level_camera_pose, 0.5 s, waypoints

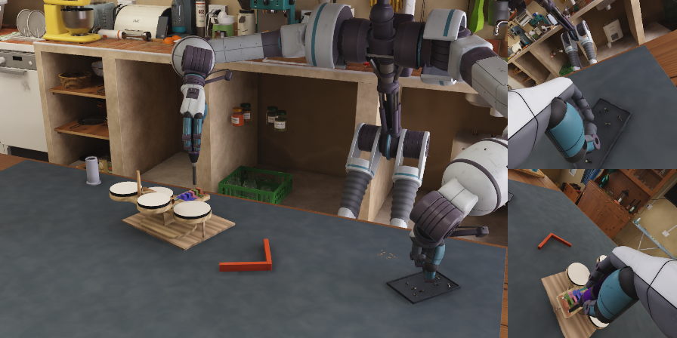R -171 567 1644, -5 100 -3, -10 -3 -99, 24, tips 22 36 153, 33 79 154, 8 82 154. L 414 758 1229, 4 100 3, -3 3 -100, 0, tips 24 -45 133, 27 -72 136, 9 -54 93. Base. Camera 1547, 0 37 93, 100 0 0
R457642661495600497490497401024t500500500i500500500m500500500 L604689557504600503497503400000t500500500i500500500m500500500 B500500500

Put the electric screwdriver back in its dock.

R457639661495600497490497401009t501522493i499493498m500486495 Lm500499499
